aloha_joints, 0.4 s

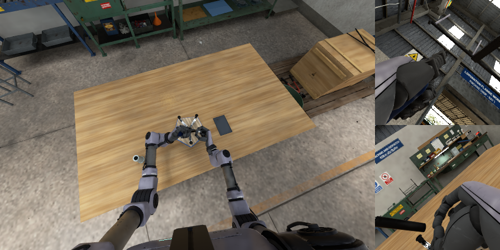R joints -14 -2 92 109 -18 -36, 468 -92 119, 58 79 -21, 82 -57 12, 0, tips 15 42 108, 21 50 109, 5 45 63, -12 43 56, -28 40 51. L joints 10 -7 70 123 -98 -31, 366 -38 306, -61 -72 33, -70 30 -65, 0, tips 66 -94 79, 21 -40 73, 5 -39 72, -11 -36 70, -28 -44 73. Torso joints 563. Base. Camera 215 -7 890, 36 -4 -93, -12 -99 0
[0.175, -0.125, 1.217, 2.143, -1.718, -0.539, 0.00, 0.066, -0.094, 0.079, 0.021, -0.040, 0.073, 0.005, -0.039, 0.072, -0.011, -0.036, 0.070, -0.028, -0.044, 0.073, -0.243, -0.029, 1.601, 1.906, -0.317, -0.631, 0.00, 0.015, 0.042, 0.108, 0.021, 0.050, 0.109, 0.005, 0.045, 0.063, -0.012, 0.043, 0.056, -0.028, 0.040, 0.051, 0.563, 0.000, 0.000, 0.000]

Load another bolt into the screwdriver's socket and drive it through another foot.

[0.176, -0.126, 1.219, 2.142, -1.719, -0.541, 0.00, 0.064, -0.095, 0.079, 0.021, -0.042, 0.070, 0.005, -0.041, 0.067, -0.011, -0.038, 0.066, -0.028, -0.044, 0.071, -0.225, -0.006, 1.422, 2.687, -0.400, -1.367, 0.00, 0.016, 0.047, 0.105, 0.020, 0.045, 0.106, 0.005, 0.045, 0.063, -0.012, 0.043, 0.056, -0.028, 0.040, 0.051, 0.563, 0.000, 0.000, 0.000]
